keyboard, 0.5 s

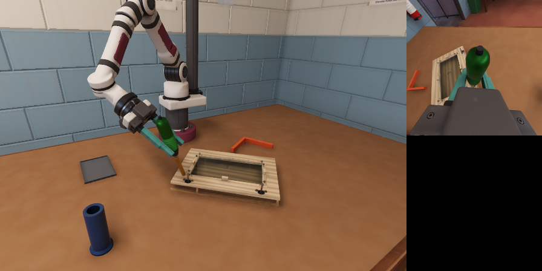R -70 262 520, 76 60 -25, -54 36 -76, 31. Camera 426, 1 40 91, 100 -2 0

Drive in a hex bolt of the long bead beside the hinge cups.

> d25 r12 w26 k8 q21 j1 x31
